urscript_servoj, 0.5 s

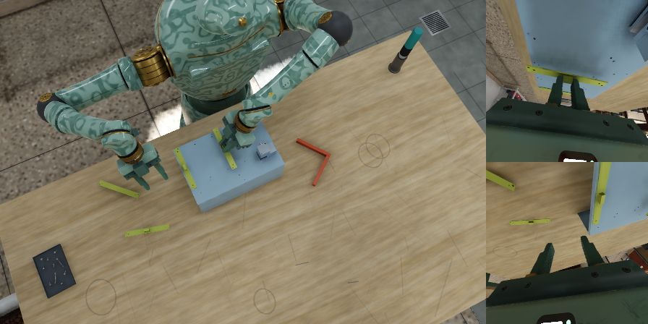R joints 146 94 -103 132 127 -101 70, 447 -368 215, 46 15 -88, -5 99 15, 52. L joints 150 3 -119 108 147 -32 174, 422 -129 180, 0 -52 -85, 100 1 0, 17. Torso joints 173. Base. Camera 862 -271 1384, -29 13 -95, 43 90 0
servoj([2.5434, 1.6403, -1.7932, 2.3047, 2.2092, -1.7642, 1.2252]) # right
rq_move(134) # right
servoj([2.6130, 0.0439, -2.0775, 1.8768, 2.5687, -0.5537, 3.0300]) # left
rq_move(216) # left
set_torso([0.173])
set_base([0.000, 0.000, 0.0000])

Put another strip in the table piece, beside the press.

servoj([2.5887, -0.0204, -2.0965, 1.8451, 2.5432, -0.4931, 3.0285]) # left
rq_move(255) # left
